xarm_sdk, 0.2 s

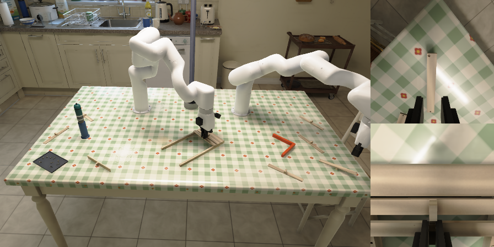R 379 81 48, 0 0 -100, 76 65 0, 7. L 605 759 150, -1 0 -100, 74 -67 -1, 20. Camera 1507 12 891, -82 -3 -57, -4 100 1
right.set_servo_cartesian([378.9, 80.7, 48.2, 179.8, 0.0, 130.6])
right.set_gripper_position(64)
left.set_servo_cartesian([604.5, 758.7, 150.1, -179.7, 0.1, 47.6])
left.set_gripper_position(190)

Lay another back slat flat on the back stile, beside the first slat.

right.set_servo_cartesian([378.8, 80.6, 46.3, 179.9, 0.0, 130.6])
right.set_gripper_position(200)
left.set_servo_cartesian([604.7, 758.6, 150.3, -179.7, 0.1, 47.6])
